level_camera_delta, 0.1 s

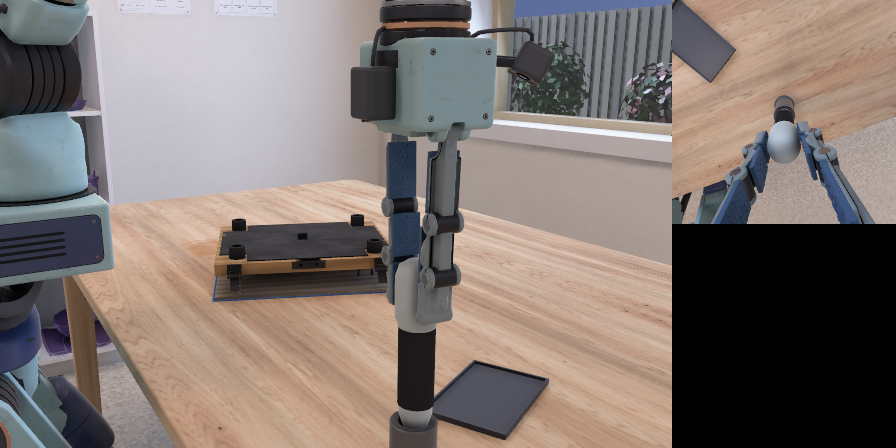R 62 166 482, 0 100 0, 39 0 -92, 35. Base. Camera 375, 0 24 97, 100 1 0

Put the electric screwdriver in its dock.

R500502500500500500490 B500500500
